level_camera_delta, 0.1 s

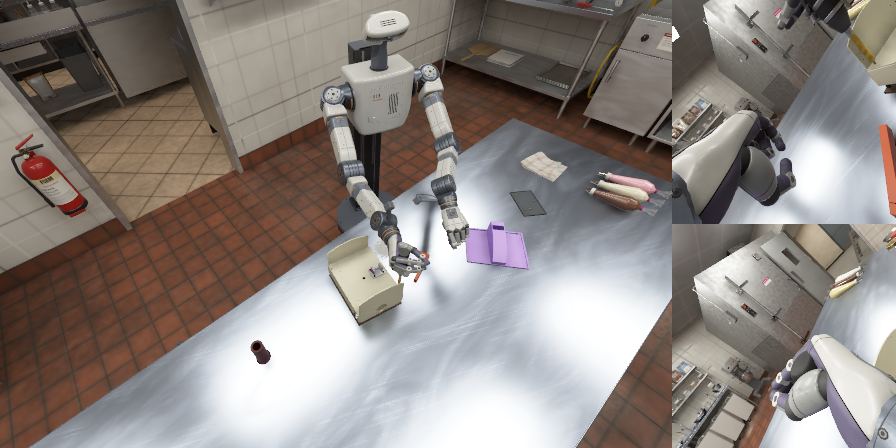R 197 809 532, 79 -3 -61, -61 -4 -79, 0, tips 15 27 123, 21 39 121, 5 40 122, -10 39 73, -22 38 71. L 351 941 695, 19 87 -45, 4 45 89, 4, tips 18 -34 107, 18 -61 108, 6 -44 74, -10 -40 66, -21 -39 59. Base. Camera 1075, -5 75 66, 100 7 0

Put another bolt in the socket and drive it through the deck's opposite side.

R500501501500500501500t500503500i500499499r500501493l500502488 L500500500500500500499t500499499i500500500m500500499r500500500l500500500 B500500500
